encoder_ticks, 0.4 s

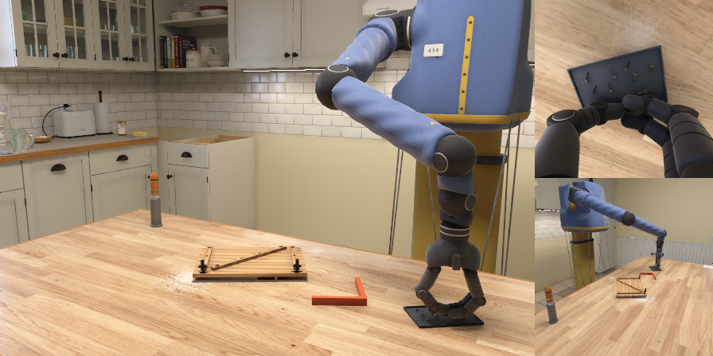R joints 71 0 -101 62 -71 -13 41, 781 169 22, 0 0 -100, -36 93 0, 0, tips 0 -10 159, 15 8 160, -15 7 159. Torso joints 869. Base. Camera 1840 362 523, -83 -52 -19, -53 85 0
2851,2043,903,2753,1236,1903,2514,0,0,-10,159,15,8,160,-15,7,159,869,0,0,2048

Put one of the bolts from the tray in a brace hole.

2857,2055,907,2777,1229,1902,2519,0,0,-9,158,15,5,159,-15,7,160,869,0,0,2048
